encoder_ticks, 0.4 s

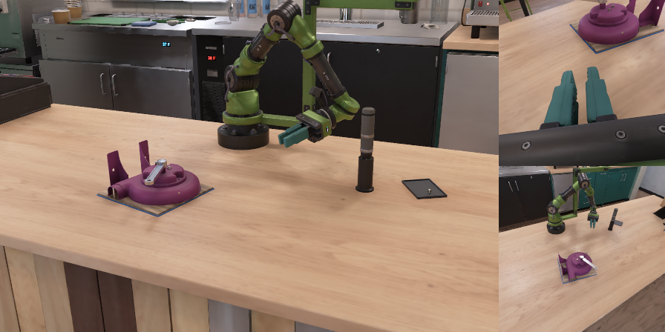R joints -55 44 31 117 -117 127 -65, 234 246 109, 80 -54 -27, -54 -84 9, 15. Camera 1647 826 614, -84 -41 -36, -43 90 -2
1426,2547,2396,3379,712,3495,1305,15

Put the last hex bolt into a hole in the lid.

1419,2568,2505,3337,660,3448,1261,15
